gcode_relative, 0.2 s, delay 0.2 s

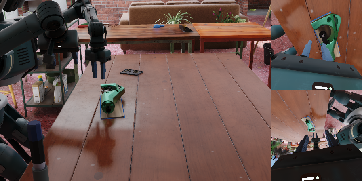R 377 -389 314, -3 66 -75, -100 -9 -4, 56. L 418 61 122, 0 0 -100, 88 -48 0, 34. Base. Camera 630 -1442 591, -3 94 -34, 100 2 -2

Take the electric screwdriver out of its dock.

T1 G91 G1 X-2.4 Y-39.0 Z-8.5 A-6.1 B-2.9 C0.2 S46.7
T2 G91 G1 X-4.7 Y41.0 Z8.2
